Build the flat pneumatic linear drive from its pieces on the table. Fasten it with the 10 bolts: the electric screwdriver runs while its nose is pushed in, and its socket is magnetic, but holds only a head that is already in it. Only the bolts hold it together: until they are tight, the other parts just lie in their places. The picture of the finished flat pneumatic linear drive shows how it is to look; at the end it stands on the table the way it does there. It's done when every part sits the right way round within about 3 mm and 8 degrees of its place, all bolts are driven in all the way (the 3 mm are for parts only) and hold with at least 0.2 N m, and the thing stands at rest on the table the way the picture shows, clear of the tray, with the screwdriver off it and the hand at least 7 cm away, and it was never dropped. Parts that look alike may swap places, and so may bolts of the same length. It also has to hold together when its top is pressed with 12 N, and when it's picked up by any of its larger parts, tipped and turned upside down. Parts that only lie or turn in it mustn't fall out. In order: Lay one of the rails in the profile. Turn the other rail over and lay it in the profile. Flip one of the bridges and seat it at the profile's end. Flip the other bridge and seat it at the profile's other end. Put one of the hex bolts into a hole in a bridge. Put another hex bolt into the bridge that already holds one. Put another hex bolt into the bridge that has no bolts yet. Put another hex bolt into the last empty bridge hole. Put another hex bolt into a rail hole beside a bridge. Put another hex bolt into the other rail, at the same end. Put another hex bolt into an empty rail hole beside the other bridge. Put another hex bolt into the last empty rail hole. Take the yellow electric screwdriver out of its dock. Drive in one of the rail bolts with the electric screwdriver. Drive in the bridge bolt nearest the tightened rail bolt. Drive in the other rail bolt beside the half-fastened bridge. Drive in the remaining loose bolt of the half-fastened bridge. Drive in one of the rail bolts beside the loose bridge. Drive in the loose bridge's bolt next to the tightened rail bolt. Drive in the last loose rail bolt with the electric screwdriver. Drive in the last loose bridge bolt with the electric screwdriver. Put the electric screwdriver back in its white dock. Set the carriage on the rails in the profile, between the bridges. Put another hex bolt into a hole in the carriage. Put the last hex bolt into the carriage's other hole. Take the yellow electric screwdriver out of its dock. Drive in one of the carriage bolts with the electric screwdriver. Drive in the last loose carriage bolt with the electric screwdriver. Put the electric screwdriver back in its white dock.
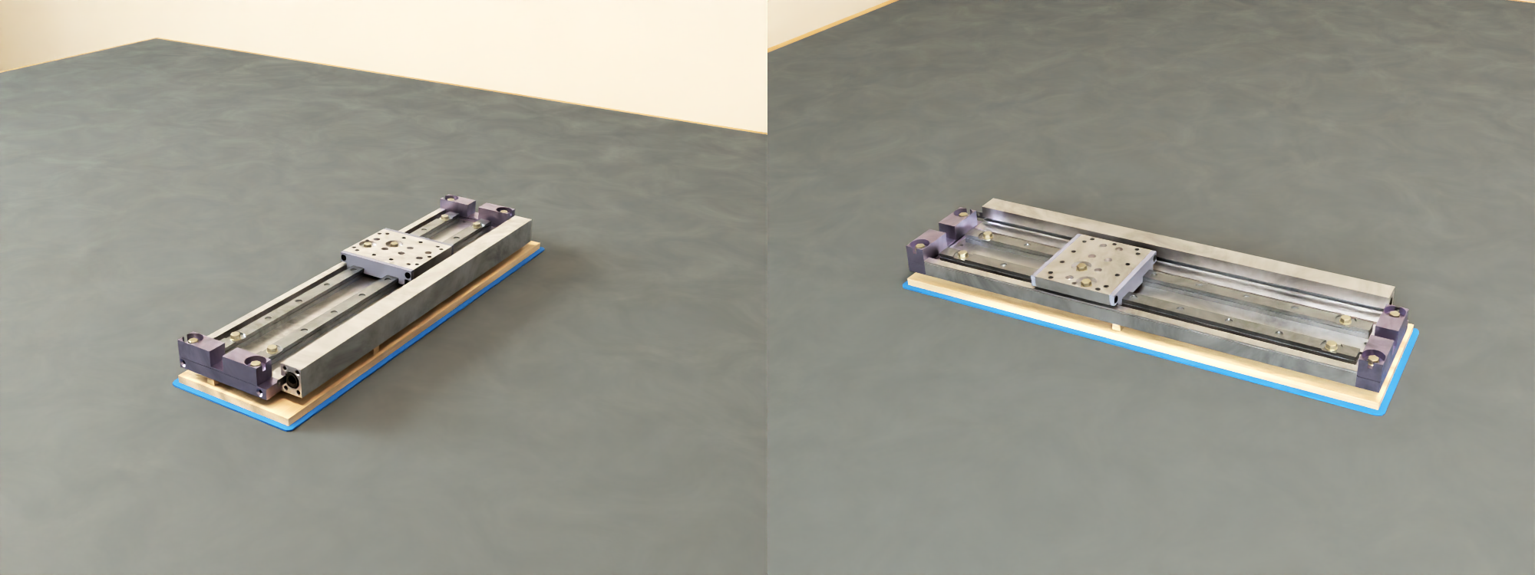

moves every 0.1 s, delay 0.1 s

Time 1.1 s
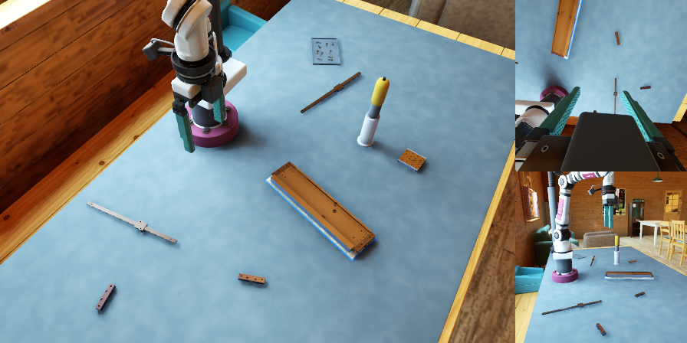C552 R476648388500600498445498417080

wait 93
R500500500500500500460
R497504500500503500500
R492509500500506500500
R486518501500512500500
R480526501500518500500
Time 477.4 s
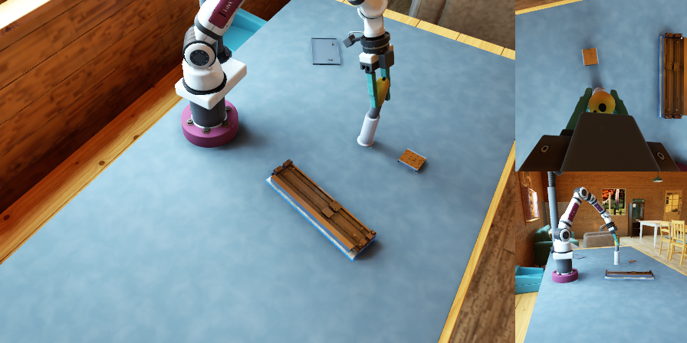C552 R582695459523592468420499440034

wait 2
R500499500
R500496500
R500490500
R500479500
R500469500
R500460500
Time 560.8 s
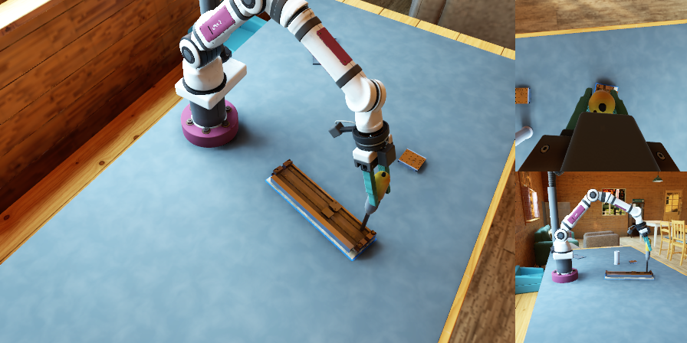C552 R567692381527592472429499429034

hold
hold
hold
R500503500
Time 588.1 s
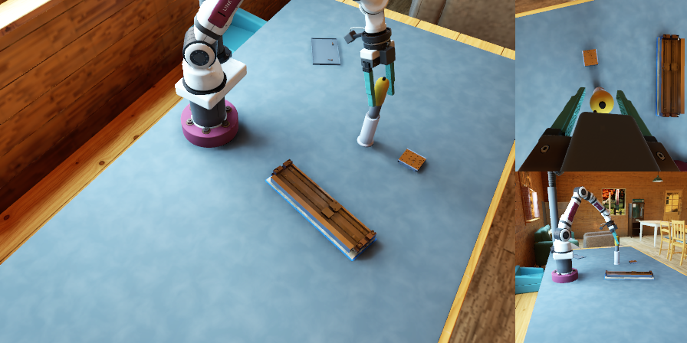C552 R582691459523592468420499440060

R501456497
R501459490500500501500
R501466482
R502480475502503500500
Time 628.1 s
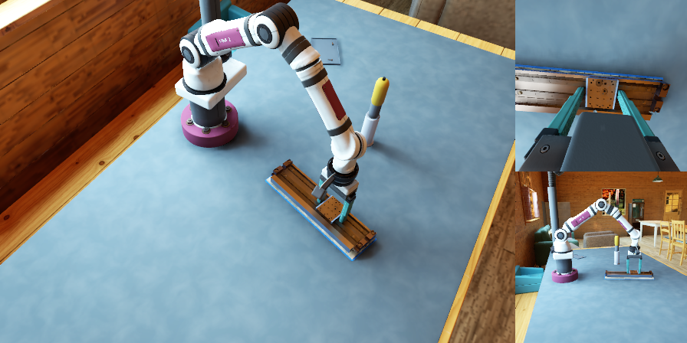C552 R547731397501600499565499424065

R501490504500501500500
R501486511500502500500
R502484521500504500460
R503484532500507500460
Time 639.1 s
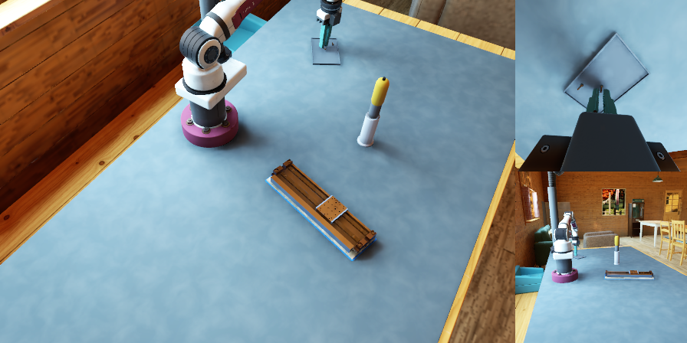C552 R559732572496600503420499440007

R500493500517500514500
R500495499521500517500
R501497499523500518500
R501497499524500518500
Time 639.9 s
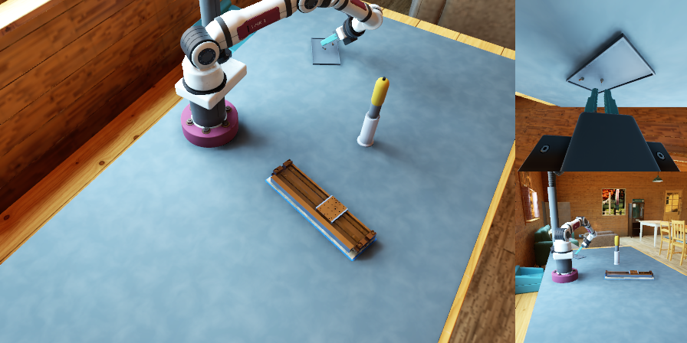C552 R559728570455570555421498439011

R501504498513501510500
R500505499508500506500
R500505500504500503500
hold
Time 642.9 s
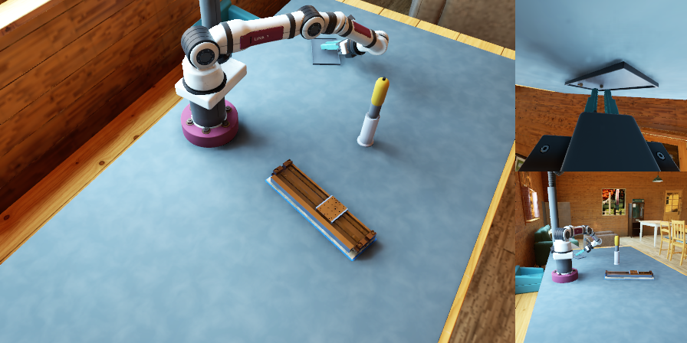C552 R559732570448554566421499439011

R500504500
R500503500
R500502500500500500488
hold
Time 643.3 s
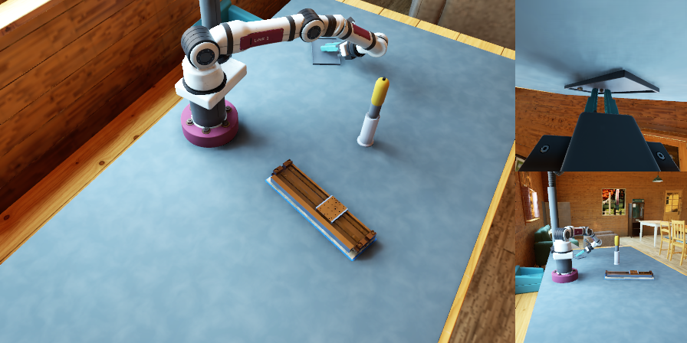C552 R559733570448554566421499439011

hold
hold
hold
R500499500
R500496500
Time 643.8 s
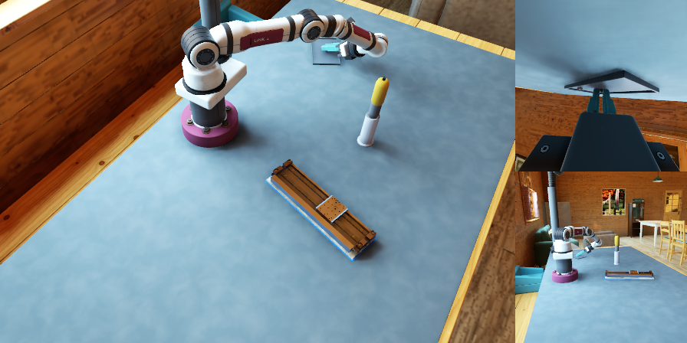C552 R559733570448554566421498439006

R499492497
R498490492
R497491486
R496493482
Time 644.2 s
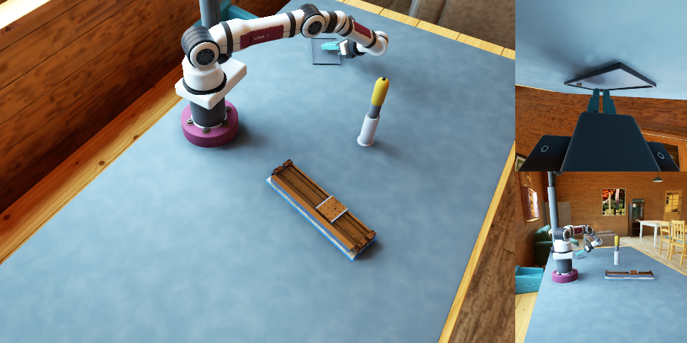C552 R559731569448554566421499439006

R497496487
hold
R500500499
hold
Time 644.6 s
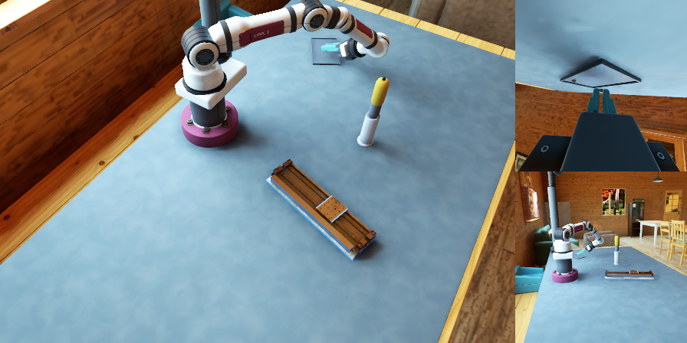C552 R558729564448554566421498439006

hold
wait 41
R499499497499500500500
R497498492
R494498483497501499500
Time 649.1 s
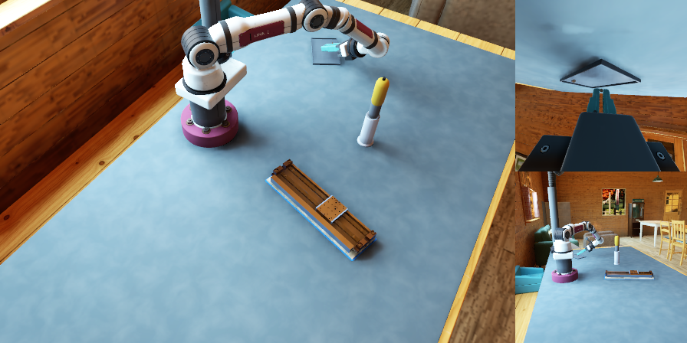C552 R558729563448554566421498439006

R491497473495501498500
R488495463492501497500
R485494455491502497500
R483492449490502497500
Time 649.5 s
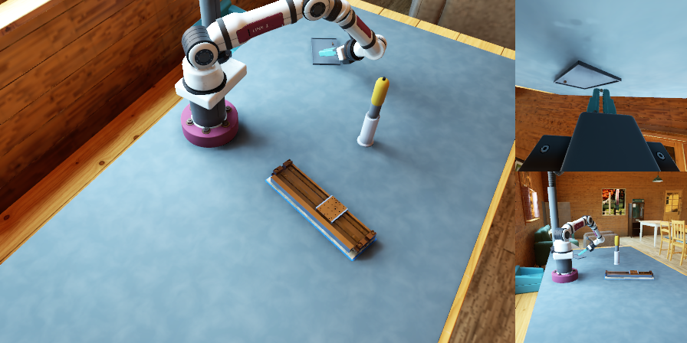C552 R555727553452560564419497441006

R484491447489501497500
R485492447488501496500
R484494447487502496500
R484495447487503496500
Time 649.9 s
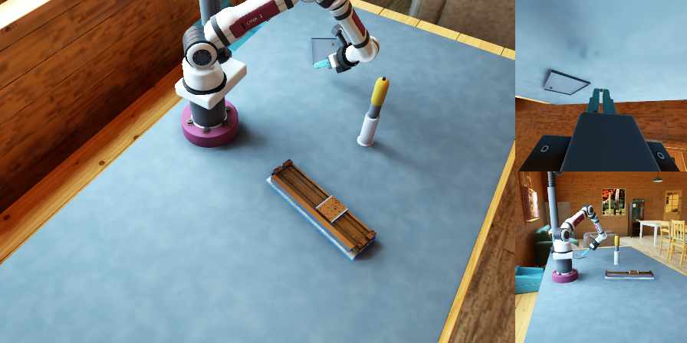C552 R549724531459571557416495446006

R485496445486502496500
R486496444486502496500
R488496444486503495500
R490496444485503495500
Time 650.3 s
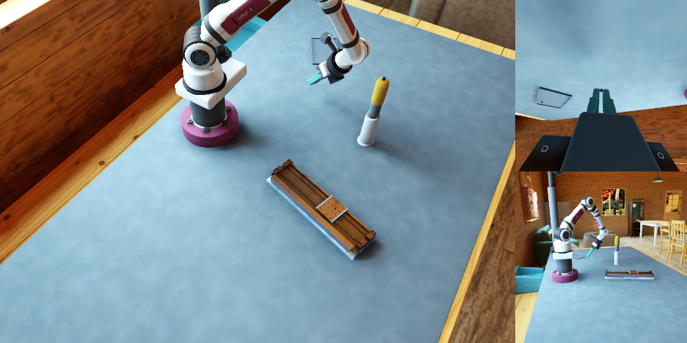C552 R543722508467583545413492451006

R493496444484503495500
R495496444484504495500
R496497444485504495500
R497498443485504495500
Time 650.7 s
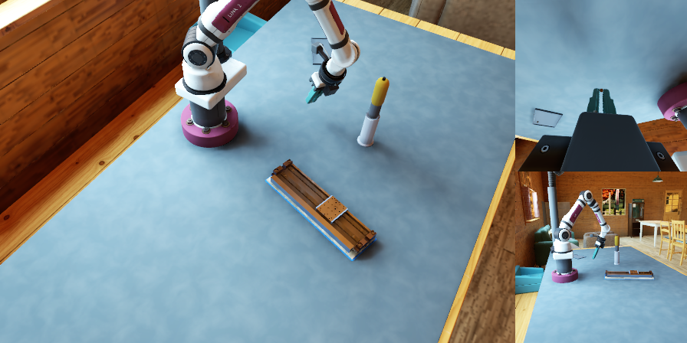C552 R540720485477593529409490459006

R500497444484504495500
R502497444484504494500
R503497444484503494500
R506498442485504495500
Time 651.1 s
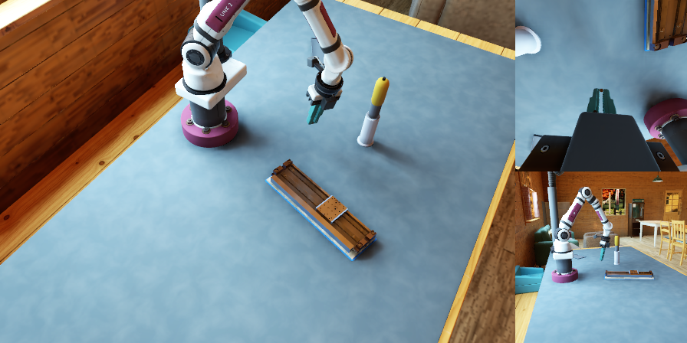C552 R539719462486598511406491466006

R508500442485504495500
R509501442485504495500
R508501442486503494500
R508500441486503494500
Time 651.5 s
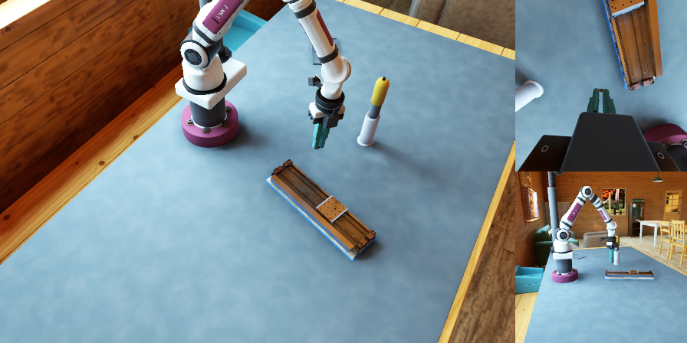C552 R542719435495599491404492474006

R509500441487503495500
R511501443488504496500
R512503447489503496500
R511506455490502496500
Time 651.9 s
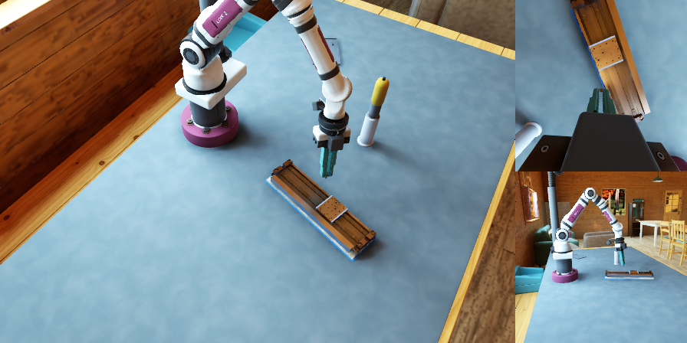C552 R546720415500597477402495479006

R509508466492502497500
R507508477494501498500
R504507488
R502505495
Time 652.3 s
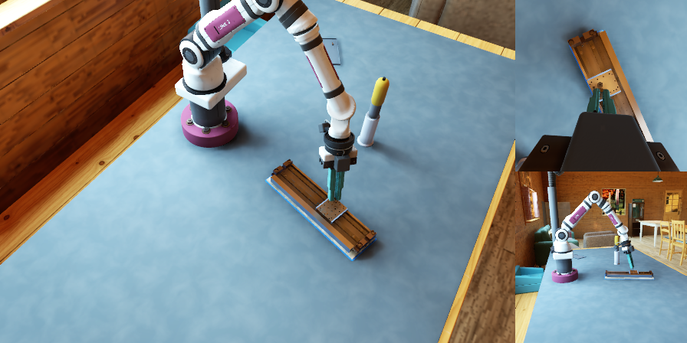C552 R549723400503594467402497482006

R501503498
R500501499500501499500
hold
hold
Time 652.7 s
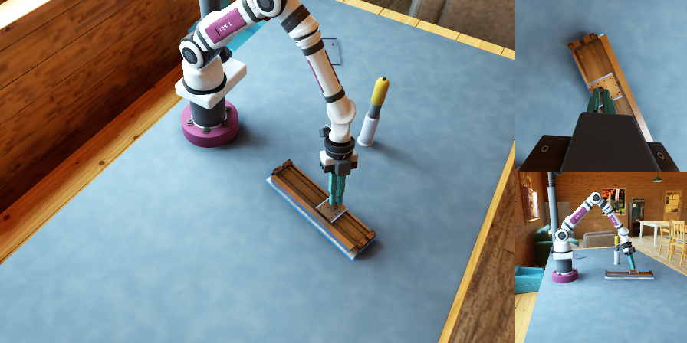C552 R550724399504594466402497482006

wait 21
R501502500
R501505499
R501505499
R501504500
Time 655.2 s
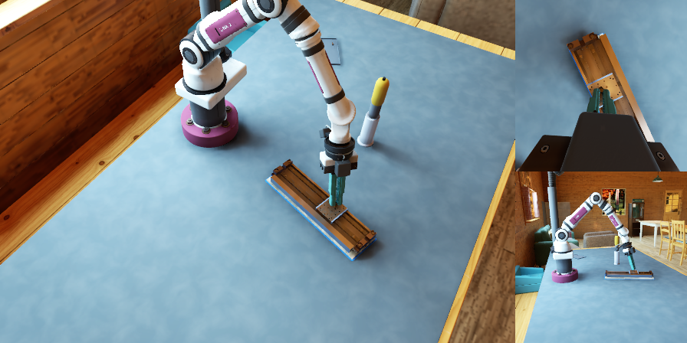C552 R550725398504594466402497483006

R501504500
R500504500
hold
hold
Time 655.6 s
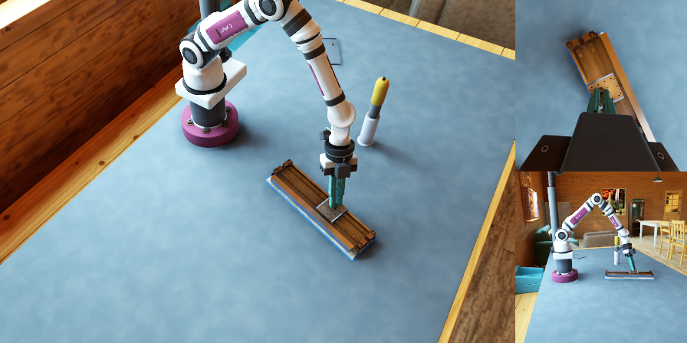C552 R550727398504594466402498483006

hold
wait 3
R500501500
hold
hold
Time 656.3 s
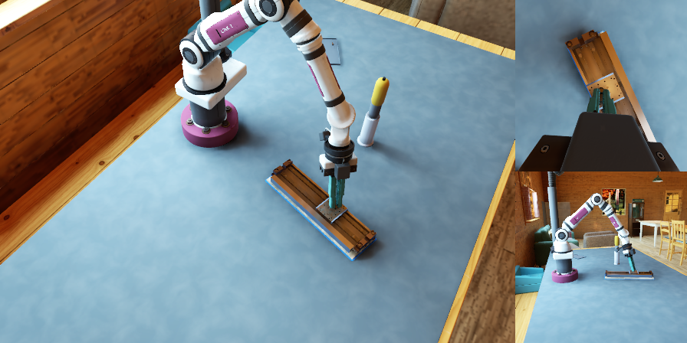C552 R550727398504594466402498483006

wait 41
R500500500500500500515
R500500500500500500504
hold
hold
hold
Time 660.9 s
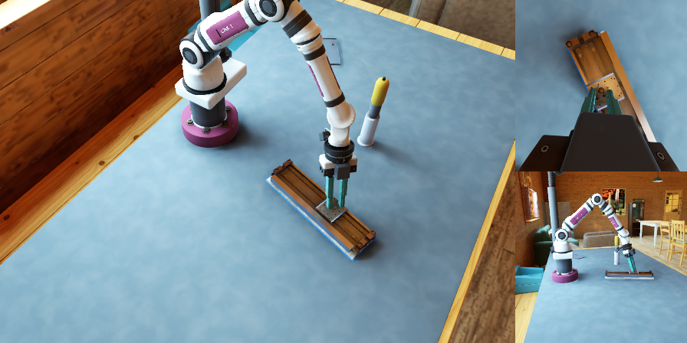C552 R550727398504594466402498483013

hold
hold
R500497500
R500493502
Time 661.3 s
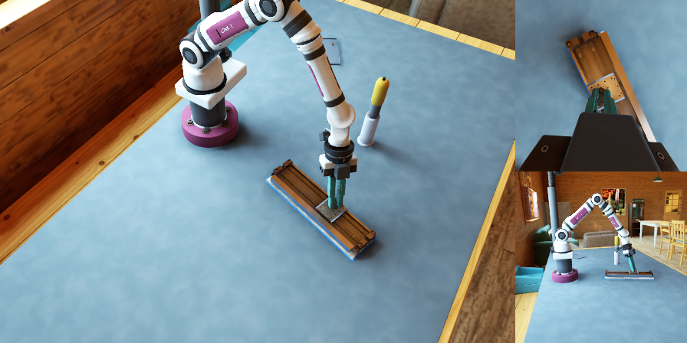C552 R550727398504594466402498483010

R498490509501500500500
R496489517502500501504
R494489528504500501500
R492490539506501501500
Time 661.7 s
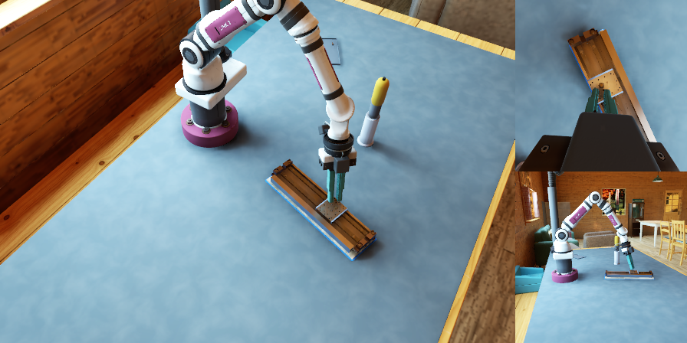C552 R549723402504594467402498483013

R491492548508501501497
R492495553509501501500
R493497555509501501500
R493499557510501501500
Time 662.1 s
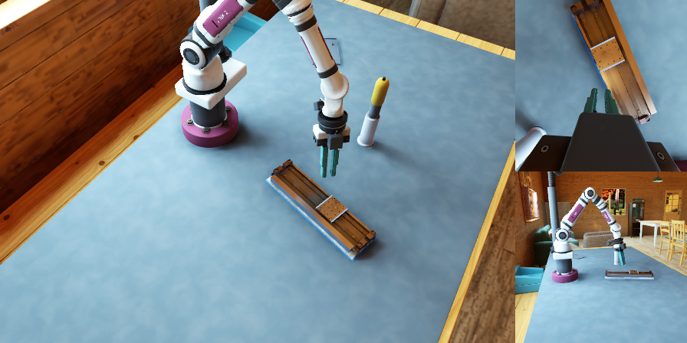C552 R546720420502597476401498483011

R494500558511501502500
R495500557511501502500
R497500557512501501500
R498501557512502501500
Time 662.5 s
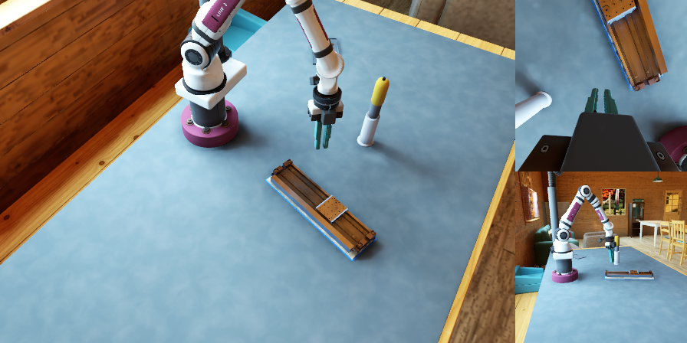C552 R543719444500599488401498485011

R500500558512502501500
R502499558513501501500
R503500558513501501500
R504502559513501502500
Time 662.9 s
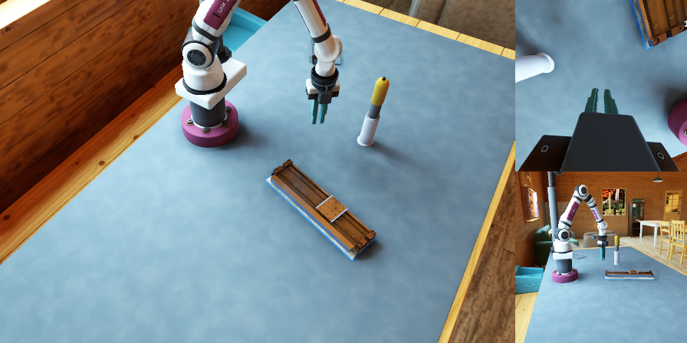C552 R543719467499600503401499487011

R505502559513501502500
R505502558513502501500
R507502557513502501500
R510502556512501500500
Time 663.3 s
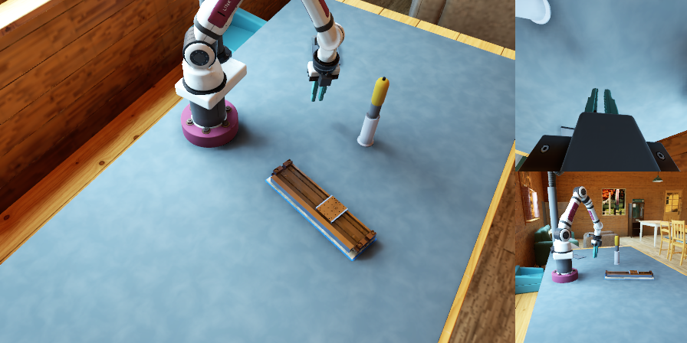C552 R545720492496598519401499489011

R511503555512501500500
R512503555512502501500
R513503555512502501500
R515503557512501500500
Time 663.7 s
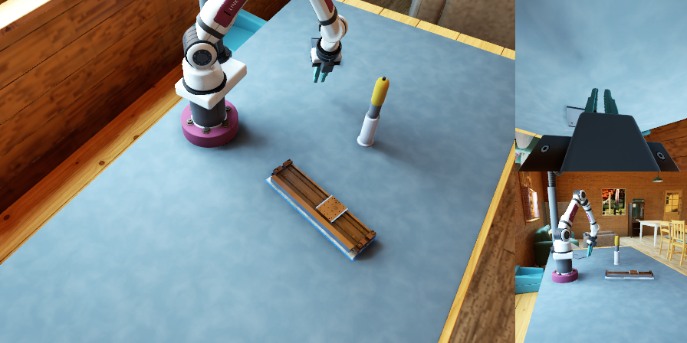C552 R549721517495594535400498491011

R516502556512501500500
R515502554511502501500
R515503554511502500500
R515504555511501500500
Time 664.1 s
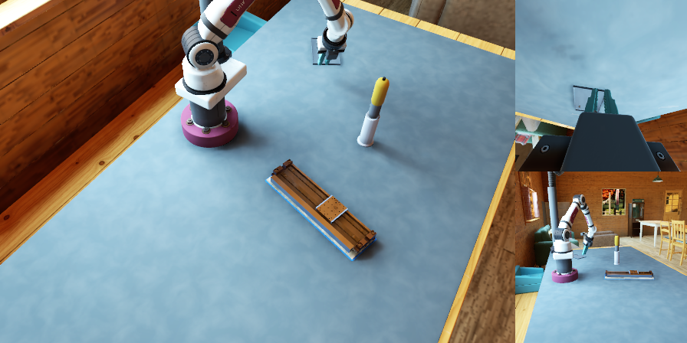C552 R555723537494589546400498492011

R517504554510501500500
R518504553510502500500
R517505552509502500500
R515506550509502500500
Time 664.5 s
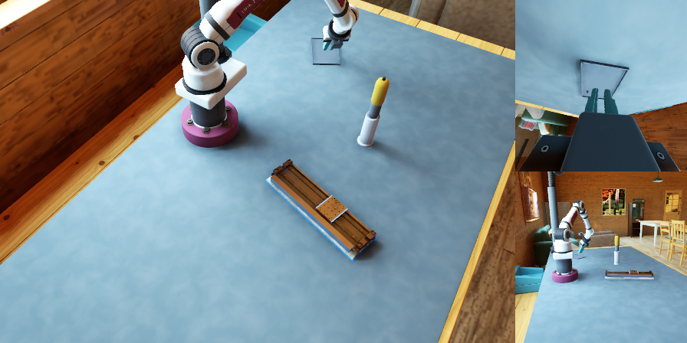C552 R561724560494582557400498493011

R513508542507501500500
R511510532506501500500
R507509520
R505507510
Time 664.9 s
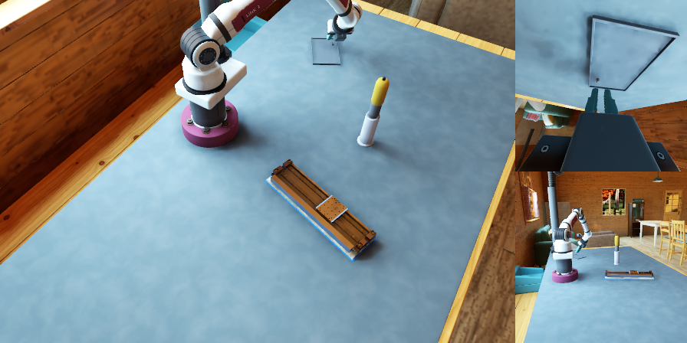C552 R566728577493576564400497494011

R503504504
R501502501501501499500
hold
hold
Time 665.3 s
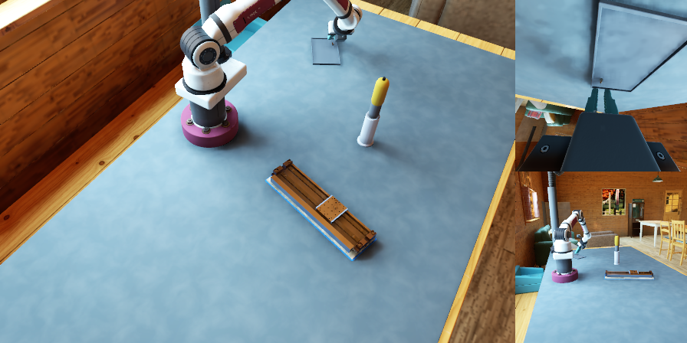C552 R567730580495575566400498495011

hold
hold
hold
hold
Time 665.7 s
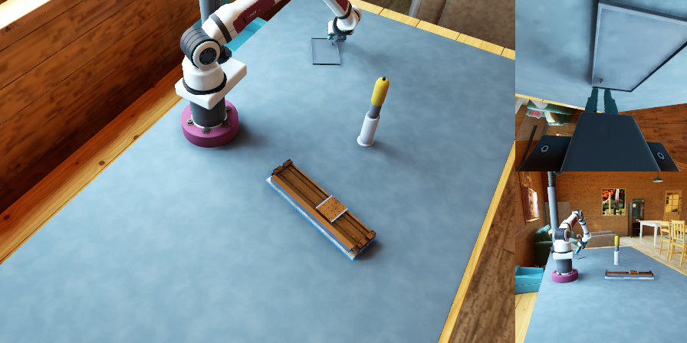C552 R567730580495575566400498495011

hold
hold
hold
hold
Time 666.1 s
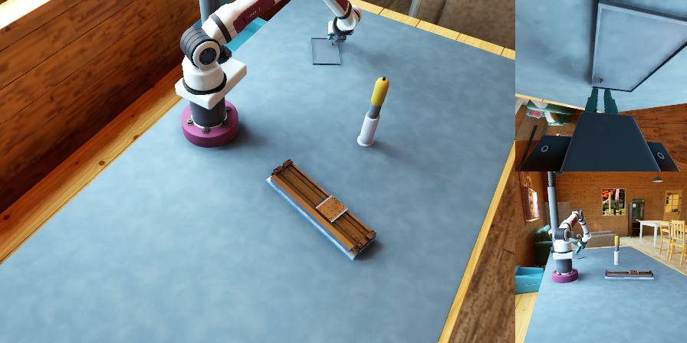C552 R567730580495575566400498495011

hold
hold
hold
hold
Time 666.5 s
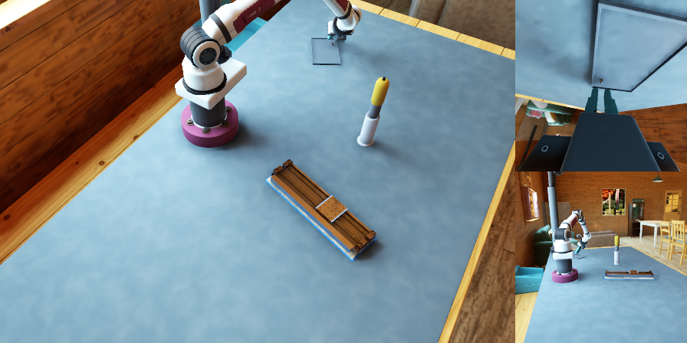C552 R567730580495575566400498495011

hold
R501500500500500500496
R502502500500499500500
R502504500
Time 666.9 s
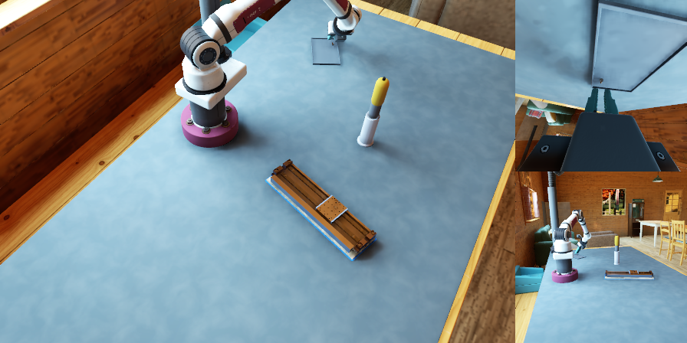C552 R568730580495575566400498495011

R501505500
R501504500
R500504500
R500505499
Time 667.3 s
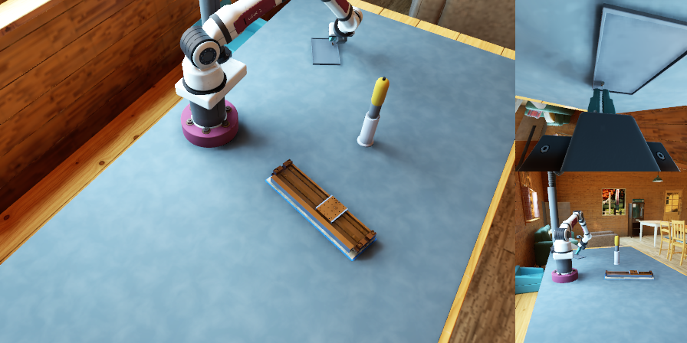C552 R568731580494575566400498494004

R500505500
R500504500
hold
R500502500500500500495
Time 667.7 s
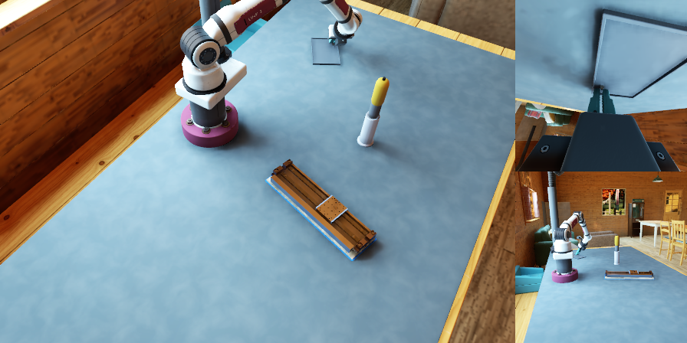C552 R568733580495575566400498494004

hold
hold
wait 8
R499500500
R498498501500501500500
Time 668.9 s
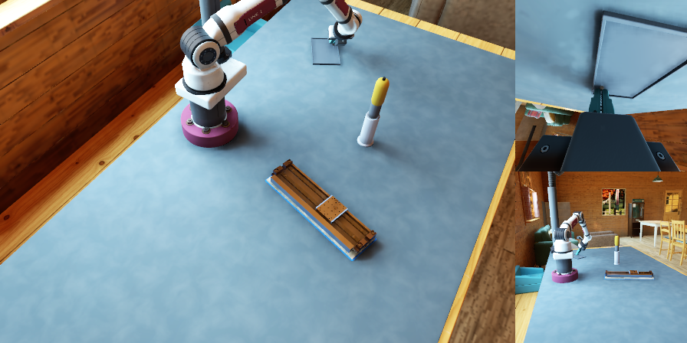C552 R568734580495575566400498494002

R497496504500503500500
R497495508500505500500
R496497510500505500500
R496499510500506500500
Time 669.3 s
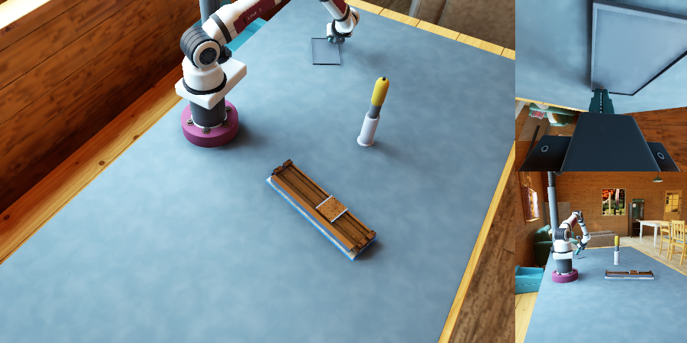C552 R567732581497575566400498498002

R497502507
R498504503500502500500
R499504501
R500502501500501500514
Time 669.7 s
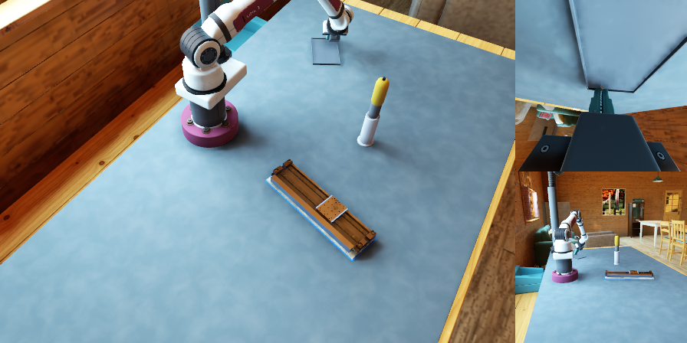C552 R566733584501575566400498504002

R500501501500500500507
hold
hold
hold
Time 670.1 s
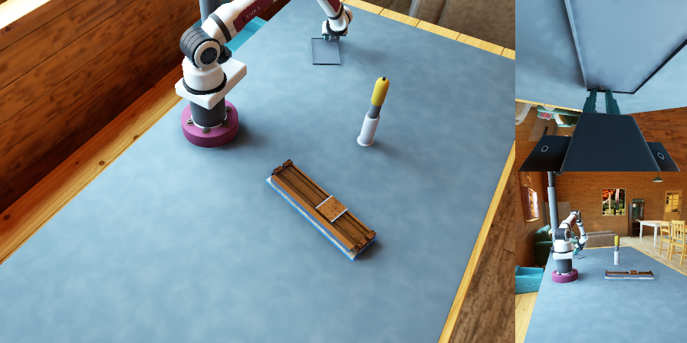C552 R566734584501575566400498504008

hold
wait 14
R500498499
R500494499501500500500
R500491498503500500500
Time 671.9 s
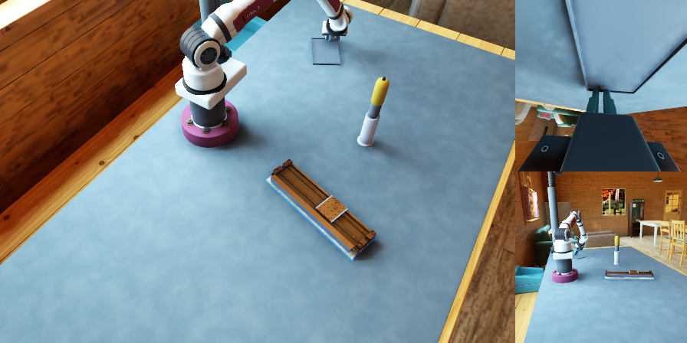C552 R566733584501575566400498504007

R499490496507500500500
R499492495509500500504
R500495494510500500500
R500499495509500500500
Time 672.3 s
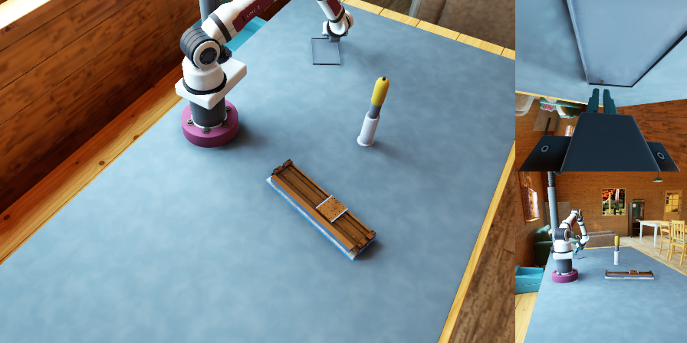C552 R565729583501568573400498504011

R500502497506500499500
R500504499
R500503499501500500500
hold
